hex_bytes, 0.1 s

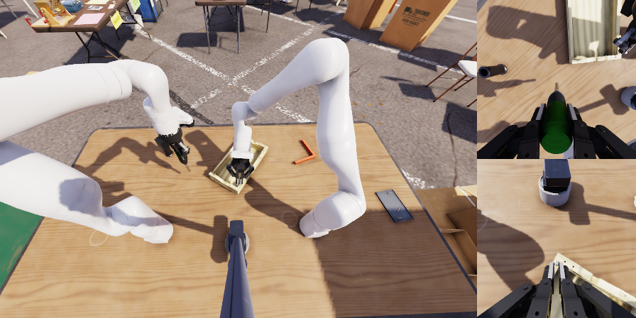R 4 711 345, -7 83 -56, -100 -5 4, 6. L -228 545 384, -1 100 1, 78 1 -62, 32. Camera 1573, 0 84 54, 100 0 0

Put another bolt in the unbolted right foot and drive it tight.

7FB806809800800800FFF800800800800800800FFF
